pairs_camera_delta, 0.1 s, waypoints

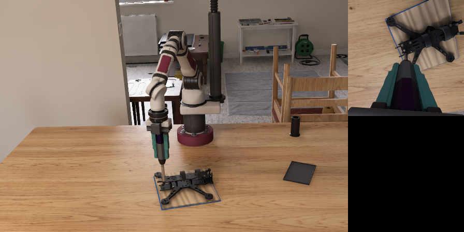R -44 138 1422, 6 92 38, 95 6 -29, 28. Camera 830, -6 -92 -38

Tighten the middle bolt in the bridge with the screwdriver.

position x=+0 y=-9 z=-5 rotation rx=-0.2 ry=-0.4 rz=-0.3 grip=-28
